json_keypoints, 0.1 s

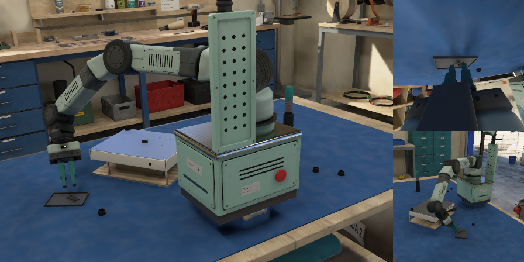R 375 358 39, -63 13 -77, -20 -98 0, 16. Camera -847 588 608, 82 -46 -34, -50 -86 -5
{"arm": {"points": [450.3, 342.6, 131.4, 378.6, 376.3, 39.4, 371.1, 340.6, 39.4]}}

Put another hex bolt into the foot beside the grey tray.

{"arm": {"points": [445.0, 344.0, 130.5, 373.4, 377.7, 38.4, 365.9, 342.1, 38.4]}}
